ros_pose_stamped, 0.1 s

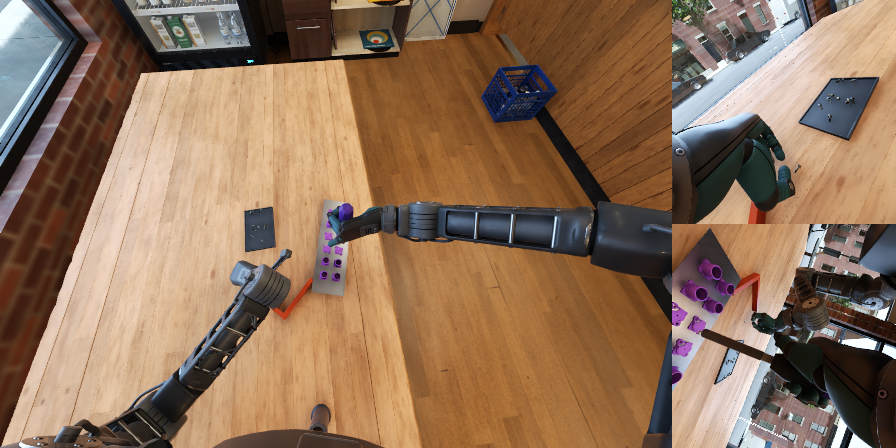R 480 56 192, 59 76 -29, -79 62 1, 0, tips 65 96 79, 21 31 74, 5 27 65, -11 32 67. L 336 255 17, 9 -2 -100, -22 -98 0, 3, tips 18 -34 106, 18 -60 108, 7 -43 74, -10 -41 66. Base. Head 7 66. Camera 220 8 701, 41 5 -91, 12 -99 0
right_pose: {position: {x: 0.4804, y: 0.0560, z: 0.1925}, orientation: {x: -0.350, y: 0.723, z: 0.264, w: 0.534}}
right_gripper: {position: 0.0000}
right_thumb: {thumb_x: 0.0650, thumb_y: 0.0956, thumb_z: 0.0790}
right_index: {index_x: 0.0208, index_y: 0.0309, index_z: 0.0743}
right_middle: {middle_x: 0.0048, middle_y: 0.0272, middle_z: 0.0652}
right_ring: {ring_x: -0.0112, ring_y: 0.0319, ring_z: 0.0672}
left_pose: {position: {x: 0.3360, y: 0.2552, z: 0.0173}, orientation: {x: 0.993, y: -0.109, z: 0.044, w: 0.003}}
left_gripper: {position: 0.0027}
left_thumb: {thumb_x: 0.0176, thumb_y: -0.0338, thumb_z: 0.1062}
left_index: {index_x: 0.0184, index_y: -0.0597, index_z: 0.1076}
left_middle: {middle_x: 0.0066, middle_y: -0.0433, middle_z: 0.0738}
left_ring: {ring_x: -0.0098, ring_y: -0.0406, ring_z: 0.0656}
base: {forward: 0.0000, left: 0.0000, turn_left: 0.000}
head: {pan: 0.122, tilt: 1.144}

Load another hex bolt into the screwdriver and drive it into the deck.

right_pose: {position: {x: 0.4799, y: 0.0550, z: 0.1925}, orientation: {x: -0.351, y: 0.725, z: 0.263, w: 0.532}}
right_thumb: {thumb_x: 0.0644, thumb_y: 0.0957, thumb_z: 0.0794}
right_index: {index_x: 0.0218, index_y: 0.0321, index_z: 0.0699}
right_middle: {middle_x: 0.0049, middle_y: 0.0301, middle_z: 0.0604}
right_ring: {ring_x: -0.0112, ring_y: 0.0339, ring_z: 0.0624}
left_pose: {position: {x: 0.3358, y: 0.2540, z: 0.0174}, orientation: {x: 0.993, y: -0.108, z: 0.044, w: 0.002}}
left_gripper: {position: 0.0026}
left_index: {index_x: 0.0184, index_y: -0.0596, index_z: 0.1076}
left_middle: {middle_x: 0.0065, middle_y: -0.0438, middle_z: 0.0737}
left_ring: {ring_x: -0.0098, ring_y: -0.0403, ring_z: 0.0652}
base: {forward: 0.0001, left: -0.0002, turn_left: 0.000}
